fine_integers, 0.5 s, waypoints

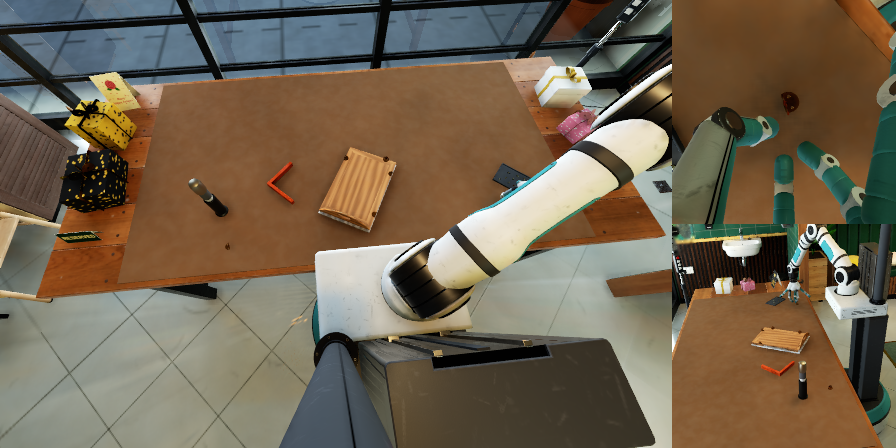R 316 -474 45, -1 1 -100, 26 97 1, 26, tips 0 -21 146, 113 -36 129, 12 17 146, -12 17 146, -113 -37 129. Base. Camera -2 178 836, 38 -4 -92, -10 -100 0
31572,-47388,4525,-4098,-31079,-119,2602,0,-2134,14631,11284,-3647,12920,1203,1704,14644,-1226,1684,14645,-11283,-3651,12924,0,0,0

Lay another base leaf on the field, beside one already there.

31340,-47582,4245,-12752,-28642,-64,2613,0,-2141,14630,11298,-3644,12950,1203,1720,14642,-1190,1721,14647,-11252,-3635,12949,8,-1,4
